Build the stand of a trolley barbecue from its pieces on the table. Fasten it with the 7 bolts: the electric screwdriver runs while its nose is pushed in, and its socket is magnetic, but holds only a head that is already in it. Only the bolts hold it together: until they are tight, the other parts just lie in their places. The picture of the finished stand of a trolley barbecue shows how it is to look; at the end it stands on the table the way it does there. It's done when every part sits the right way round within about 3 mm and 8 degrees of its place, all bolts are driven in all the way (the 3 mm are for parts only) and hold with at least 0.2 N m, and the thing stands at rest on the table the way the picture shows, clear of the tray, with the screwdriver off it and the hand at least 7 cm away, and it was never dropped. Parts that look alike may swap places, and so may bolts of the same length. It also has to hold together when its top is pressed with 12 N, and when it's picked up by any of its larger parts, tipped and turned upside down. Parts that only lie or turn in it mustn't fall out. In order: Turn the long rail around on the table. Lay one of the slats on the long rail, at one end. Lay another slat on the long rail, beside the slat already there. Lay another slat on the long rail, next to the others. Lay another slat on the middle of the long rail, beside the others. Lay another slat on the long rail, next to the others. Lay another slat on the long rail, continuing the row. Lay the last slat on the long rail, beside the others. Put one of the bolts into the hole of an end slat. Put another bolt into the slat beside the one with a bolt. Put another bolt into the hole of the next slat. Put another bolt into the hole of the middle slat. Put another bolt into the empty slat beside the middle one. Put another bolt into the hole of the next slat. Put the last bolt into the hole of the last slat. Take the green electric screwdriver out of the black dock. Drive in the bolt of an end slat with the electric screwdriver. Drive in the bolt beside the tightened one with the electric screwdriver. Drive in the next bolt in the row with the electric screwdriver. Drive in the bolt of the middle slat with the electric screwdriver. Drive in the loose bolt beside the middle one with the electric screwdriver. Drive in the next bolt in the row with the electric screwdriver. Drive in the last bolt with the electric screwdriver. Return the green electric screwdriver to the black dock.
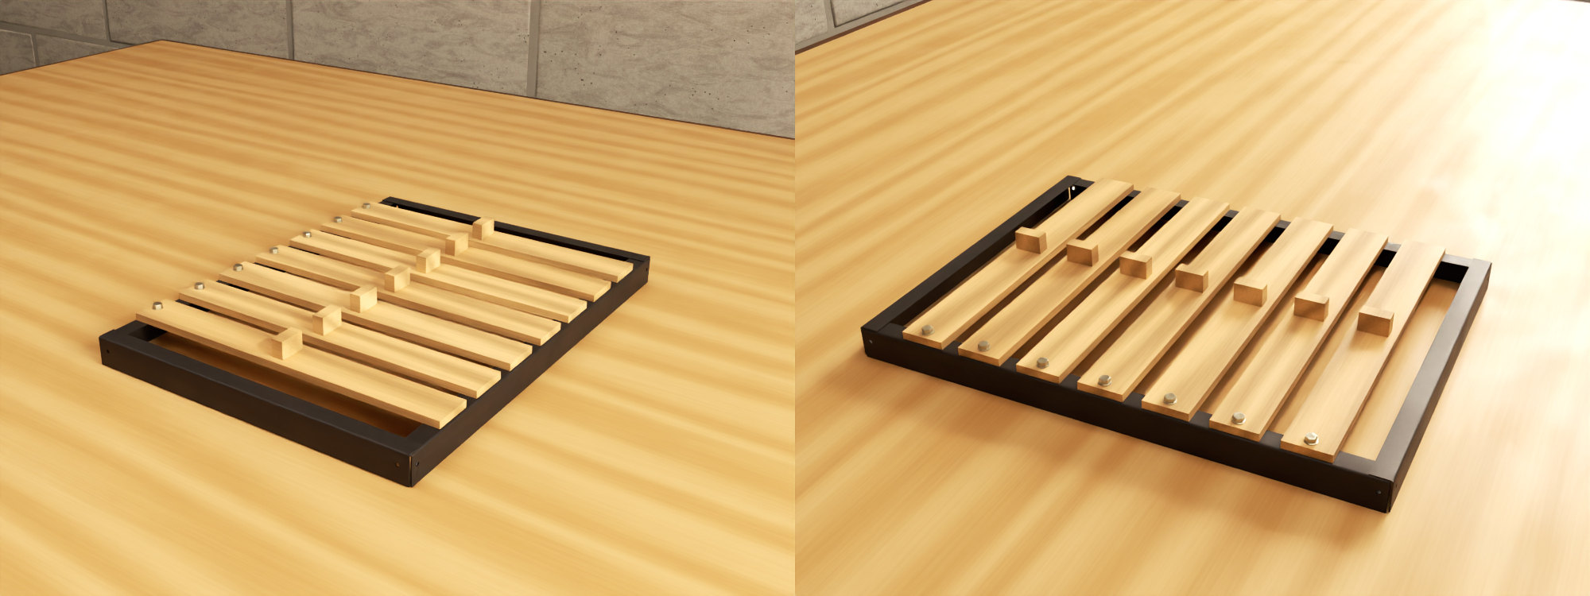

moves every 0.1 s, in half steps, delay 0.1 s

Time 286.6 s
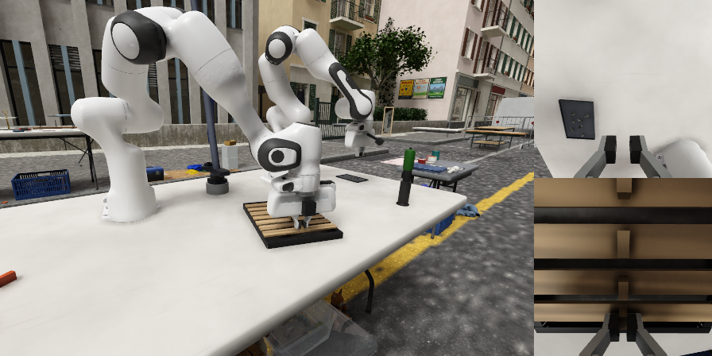C514 R527580424500600500596500529007e437455420 L612548556500600500422500437014e517429541

hold
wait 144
L502500501498498499500
L506496502498496499500
L512492504497492498500e506494512
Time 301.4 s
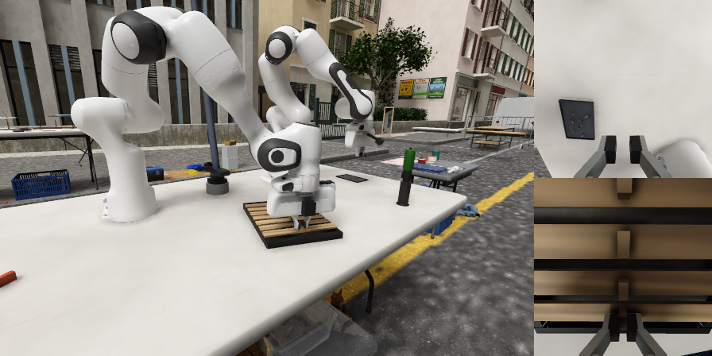C514 R527580424500600500596500530007e437455420 L613548556500600499423500436014e517429542

L520488507495486496500e514486528
L526486512492478497500e521482543
L531486518492474497500e528480553
L535488526492468497500e536478562
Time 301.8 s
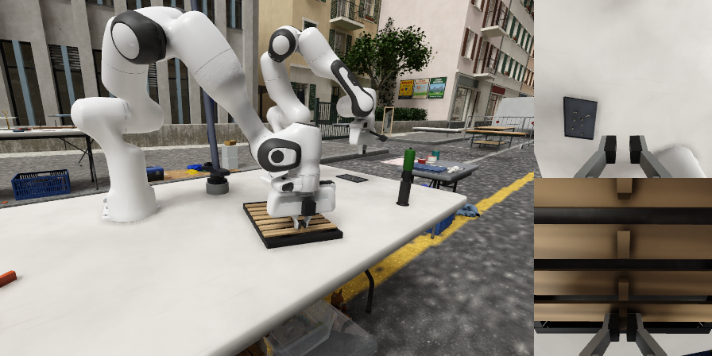C514 R527580424500600500596500530007e437455420 L618545558503600495433498426014e521426549

L537496537491464498500e545480568
L540504547491460498500e552484571
L537516557493458500500e558490570
L533528567496456502500e563496566
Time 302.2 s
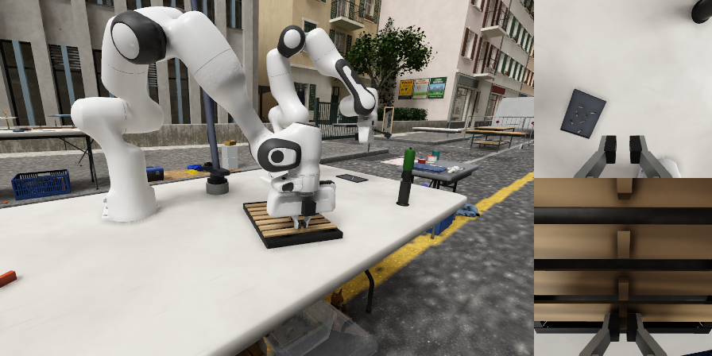C514 R527580424500600500596500530007e437455420 L626545568505599490457494410014e531423564

L527540575498454503500
L519548579501454506500
L511552580502458507500
L505552578505462506500
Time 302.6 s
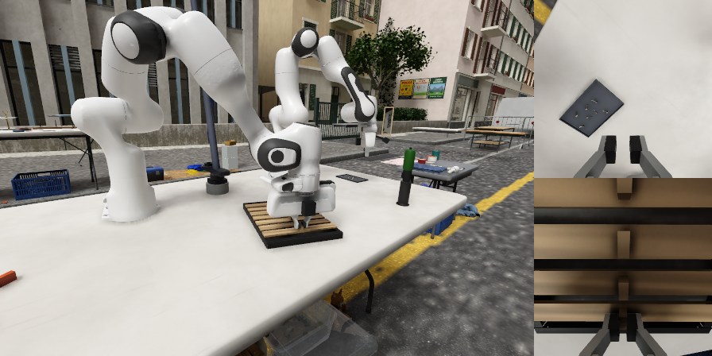C514 R527580424500600500596500530007e437455420 L630554584504600492488493401014e546424575

L498550573506466505500e551516535
L494546565506470505500
L493540560509474504500
L492532548508480503500
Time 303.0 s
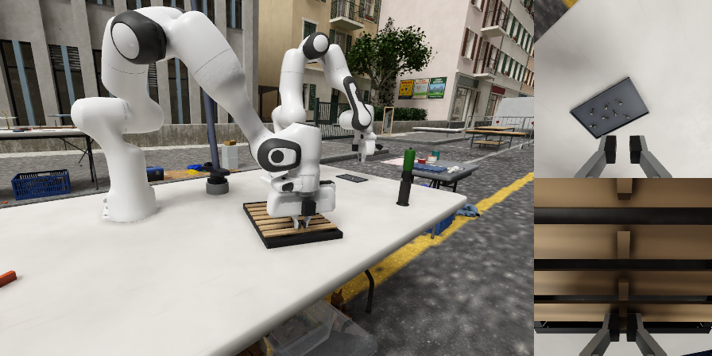C514 R527580424500600500596500530007e437455420 L629564598500600497512497401014e556427581

L497514525504490501500
L496508512
hold
hold
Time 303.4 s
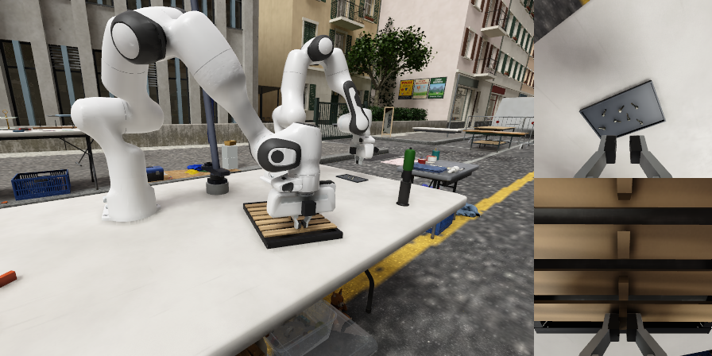C514 R527580424500600500596500530007e437455420 L629566601500600499516499401014e557428583

hold
hold
hold
hold
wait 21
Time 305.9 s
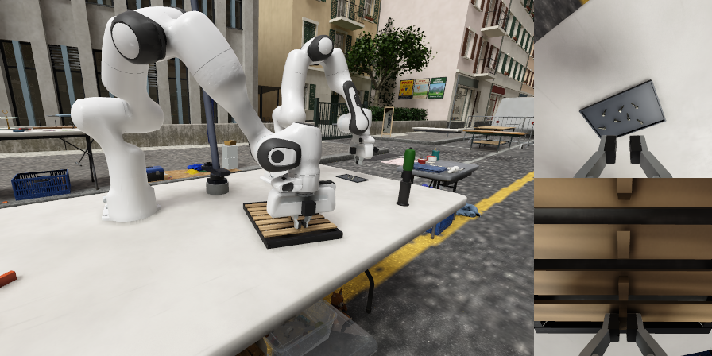C514 R527580424500600500596500530007e437455420 L629566601500600499516499401014e557428583

hold
hold
hold
hold
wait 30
